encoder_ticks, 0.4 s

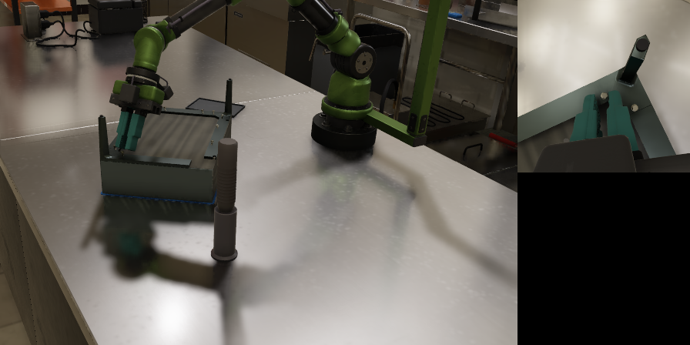R joints 2 44 -5 76 23 50 -79, 603 26 104, 40 31 -86, 62 -78 1, 12. Camera 977 1098 604, -49 -75 -44, -85 52 5
2066,2547,1992,2912,2311,2612,1145,12

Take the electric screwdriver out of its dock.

2028,2509,1979,2898,2253,2685,1172,12
